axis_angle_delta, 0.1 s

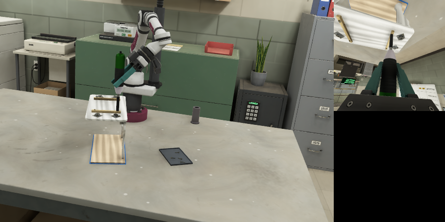R 491 63 313, 36 -62 -70, 87 50 0, 36. Camera 1778 473 669, -94 -15 -32, -19 98 9

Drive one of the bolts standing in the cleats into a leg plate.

position: 0.0 0.0 0.5; rotation: 0.71 -0.61 -0.35 0.1; gripper: 0.1
